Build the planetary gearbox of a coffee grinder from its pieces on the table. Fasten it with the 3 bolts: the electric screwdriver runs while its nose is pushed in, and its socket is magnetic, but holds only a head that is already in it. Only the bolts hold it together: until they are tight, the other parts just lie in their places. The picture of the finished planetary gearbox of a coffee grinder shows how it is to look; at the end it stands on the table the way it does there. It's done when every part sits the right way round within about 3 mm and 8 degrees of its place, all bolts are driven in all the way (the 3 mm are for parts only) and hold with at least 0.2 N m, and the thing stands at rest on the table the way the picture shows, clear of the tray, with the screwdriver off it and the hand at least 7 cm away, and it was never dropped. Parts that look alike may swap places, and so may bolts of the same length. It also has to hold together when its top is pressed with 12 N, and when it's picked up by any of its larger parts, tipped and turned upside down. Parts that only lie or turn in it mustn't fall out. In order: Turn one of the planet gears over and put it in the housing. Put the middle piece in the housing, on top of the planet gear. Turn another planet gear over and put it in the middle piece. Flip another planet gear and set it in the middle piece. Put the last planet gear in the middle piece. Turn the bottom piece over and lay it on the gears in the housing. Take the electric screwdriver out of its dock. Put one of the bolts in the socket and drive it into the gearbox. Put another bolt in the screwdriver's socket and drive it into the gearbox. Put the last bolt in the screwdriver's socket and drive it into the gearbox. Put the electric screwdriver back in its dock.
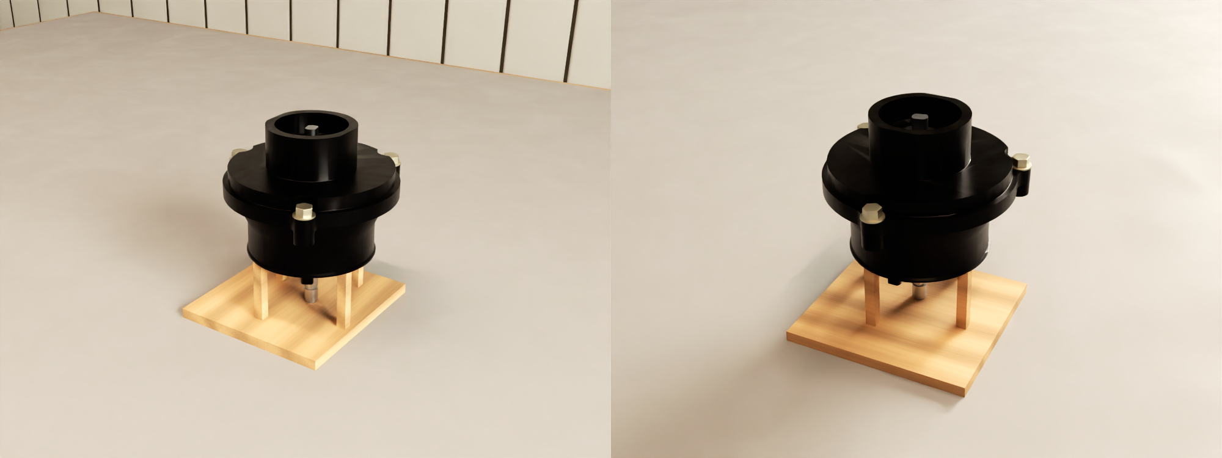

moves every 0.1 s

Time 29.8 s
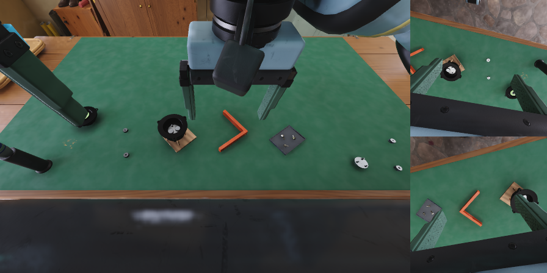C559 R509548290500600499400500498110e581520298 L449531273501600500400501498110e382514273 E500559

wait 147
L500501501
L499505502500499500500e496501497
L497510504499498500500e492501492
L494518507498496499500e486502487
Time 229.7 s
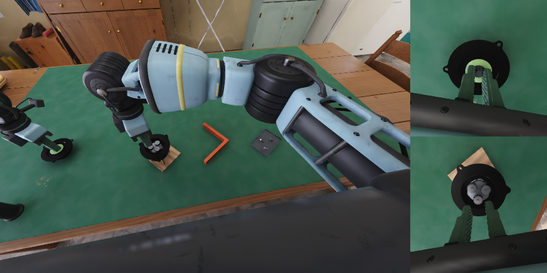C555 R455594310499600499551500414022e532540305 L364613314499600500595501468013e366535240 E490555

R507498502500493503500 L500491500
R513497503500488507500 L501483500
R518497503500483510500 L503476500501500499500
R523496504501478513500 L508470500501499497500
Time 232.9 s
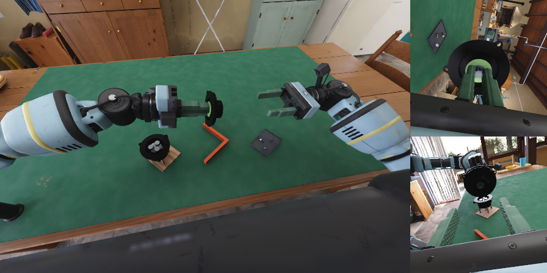C555 R541570329402499481481501598066e626578269 L504569323597516519517401498013e387554265 E490555

L544501503499499487500
L540503503499499489500
L536502503499499492500
L529501504499500495500
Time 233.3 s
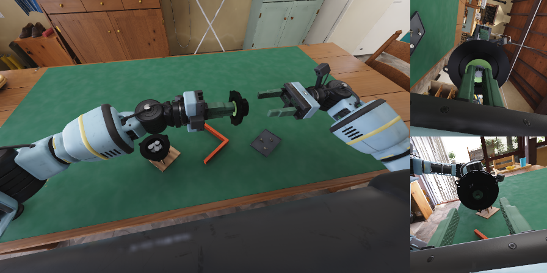C555 R541570329402499481481501598066e626578269 L521570324598502519502400500013e401568270 E490555

L522500503500500497500
L514501502
L508500501
hold
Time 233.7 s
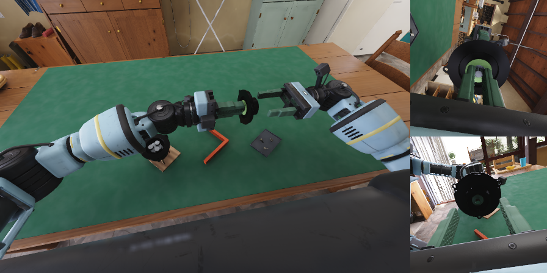C555 R541570329402499481481501598066e626578269 L526570325598501520501400500013e407570273 E490555

hold
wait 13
L501499500
hold
hold
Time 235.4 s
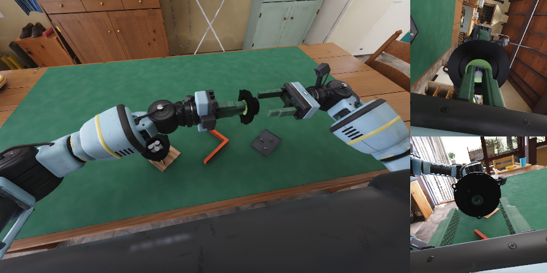C555 R541570329402499481481501598066e626578269 L526570325598501520501400500013e407570273 E490555

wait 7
R499501499499500500500
R496501498495500499500
R491501497492500499500
R487501497490500498500
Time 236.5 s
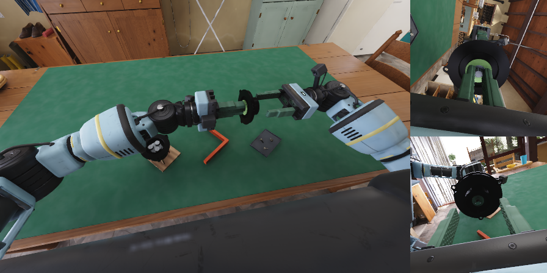C555 R539570328402499481481508598066e626578269 L526570325598501520501400500013e407570273 E490555

R485502496491499498500
R486501496495500499500
R489500497498500500500
R492500498
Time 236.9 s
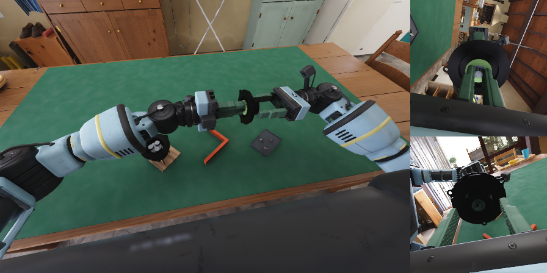C555 R533571326402499480480517597066e625579270 L526570325598501520501400500013e407570273 E490555

R493500499
R495500499
R497500500
R499500500
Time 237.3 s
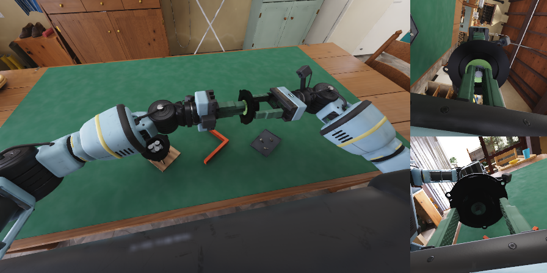C555 R531571326402499480480517597066e624580270 L526570325598501520501400500013e407570273 E490555

hold
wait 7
R499500500500500500460
R499500500500500500460
R500499500500500500460
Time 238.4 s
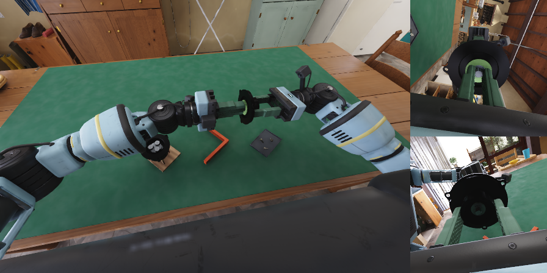C555 R531571326402499480480517597050e624580270 L526570325598501520501400500013e407570273 E490555

R500499500500500500490
R500500500500500500490
R500500500500500500490
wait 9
L500500500500500500514
L500500500500500500511
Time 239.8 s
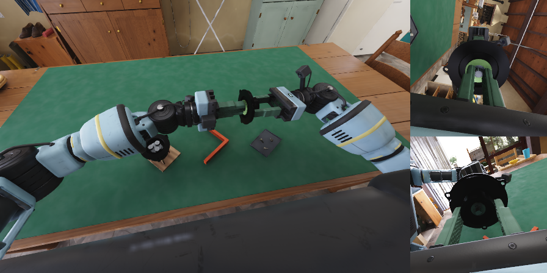C555 R531571326402499480480517597050e624580271 L526570325598501520501400500020e407570273 E490555

hold
hold
hold
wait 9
L499500499
